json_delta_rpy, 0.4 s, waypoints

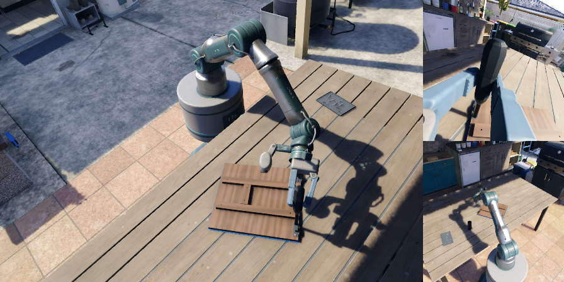R 769 -351 919, 44 -85 -30, -89 -46 0, 29. Base. Camera 1054 -800 1770, -57 40 -72, 69 71 -15

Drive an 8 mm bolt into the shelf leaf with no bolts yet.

{"arm": {"position": {"x": 0.6, "y": 0.2, "z": -5.6}, "rotation": {"roll": 0.4, "pitch": 0.1, "yaw": 0.0}, "grip": 0.00}}
